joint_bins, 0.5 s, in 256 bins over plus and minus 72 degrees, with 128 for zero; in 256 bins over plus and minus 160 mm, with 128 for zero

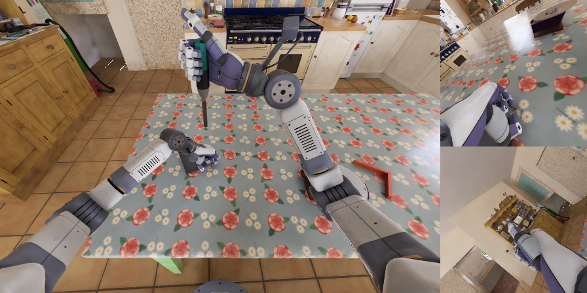R joints 50 14 -31 112 84 -41 70, 465 91 1259, -43 89 15, 90 41 16, 0, tips 66 94 80, 22 40 69, 5 38 67, -12 36 64, -27 36 65. L joints 42 25 -49 84 65 -64 -14, 564 47 777, -14 -10 -98, -58 82 0, 5, tips 17 -33 106, 18 -61 108, 7 -43 73, -10 -41 66, -21 -39 59. Torso joints 660. Base. Camera 130 0 1371, 68 0 -73, 0 -100 0

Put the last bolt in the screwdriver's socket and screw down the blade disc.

128 128 128 128 128 128 128 0 128 128 128 128 128 128 128 128 128 128 128 128 128 128 128 126 126 128 128 117 133 143 11 128 128 128 128 128 128 128 128 128 128 128 128 128 128 128 128 128 128 128
